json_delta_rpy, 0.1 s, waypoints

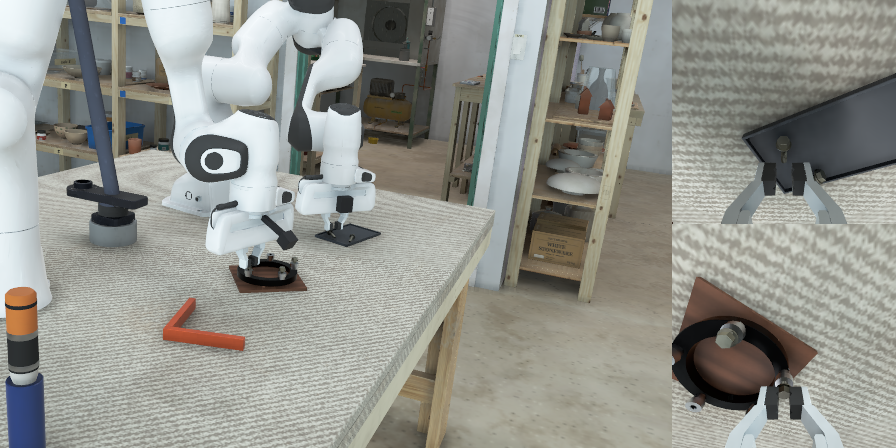R 373 -71 54, 0 0 -100, -30 -95 0, 9. L 401 310 35, 0 0 -100, 64 77 0, 13. Camera 952 -1217 528, -32 90 -29, 93 36 9

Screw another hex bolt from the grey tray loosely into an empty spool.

{"right": {"position": {"x": -0.6, "y": -0.6, "z": -2.0}, "rotation": {"roll": -0.3, "pitch": 0.3, "yaw": 0.7}, "grip": 0.08}, "left": {"position": {"x": 0.2, "y": -0.5, "z": -13.7}, "rotation": {"roll": -0.1, "pitch": 0.1, "yaw": 0.1}}}
